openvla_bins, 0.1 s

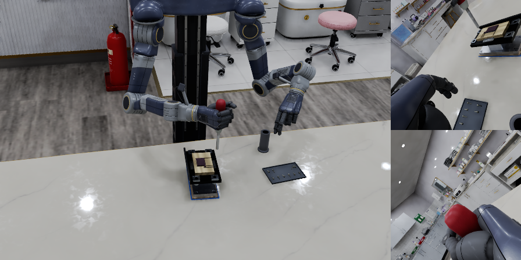R 145 -74 1572, 95 -22 20, 29 48 -83, 0, tips 35 61 104, 20 35 71, 5 36 68, -9 32 63, -21 31 61. L 343 -13 1766, -10 89 44, 48 -34 81, 88, tips 15 5 125, 23 -98 125, 6 -98 125, -10 -40 66, -21 -39 59. Base. Camera 1149, 2 -82 -57

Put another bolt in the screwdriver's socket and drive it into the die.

131 127 129 128 128 128 0 128 128 128 128 128 128 128 128 128 128 128 128 128 127 129 130 128 129 128 128 128 234 128 128 128 128 128 128 128 128 128 128 128 128 128 128 128 131 122 130
